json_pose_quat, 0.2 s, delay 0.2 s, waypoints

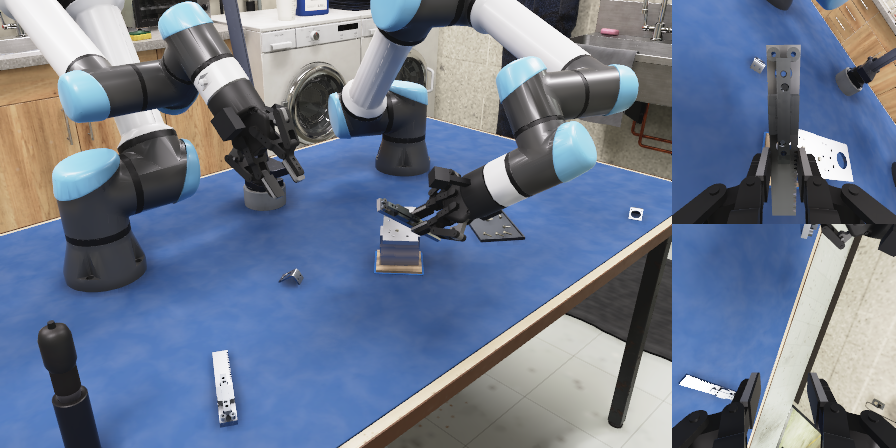R 429 -259 260, 67 12 -73, 68 31 67, 42. L 512 -20 140, -78 -21 -59, -59 57 57, 23. Camera 1119 -760 592, -68 59 -44, 67 75 -1
{"right": {"position": [0.429, -0.259, 0.260], "rotation": [0.260, 0.528, 0.767, 0.256], "gripper": 0.042}, "left": {"position": [0.512, -0.020, 0.140], "rotation": [0.435, 0.447, -0.773, -0.116], "gripper": 0.023}}

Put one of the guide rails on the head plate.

{"right": {"position": [0.412, -0.168, 0.254], "rotation": [0.314, 0.443, 0.780, 0.312], "gripper": 0.041}, "left": {"position": [0.487, 0.024, 0.159], "rotation": [0.550, 0.453, -0.686, -0.150], "gripper": 0.000}}
